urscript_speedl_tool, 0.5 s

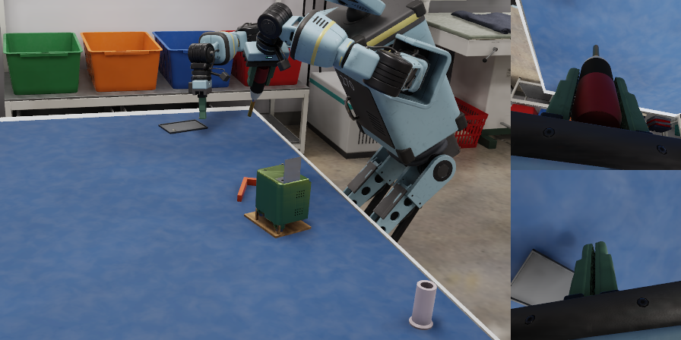R -142 733 2307, 6 98 -19, -12 -19 -98, 2. L 34 490 1882, -15 87 47, -95 0 -30, 37. Base. Camera 807, 2 37 93, 100 -5 0

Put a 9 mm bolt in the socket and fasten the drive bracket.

speedl(in_tool([0.101, 0.189, -0.014, -0.42, 0.03, -1.20]), a=5) # right
rq_move(248) # right
speedl(in_tool([0.000, 0.000, 0.000, 0.00, 0.00, 0.00]), a=5) # left
rq_move(254) # left
set_base([0.000, 0.000, 0.000])
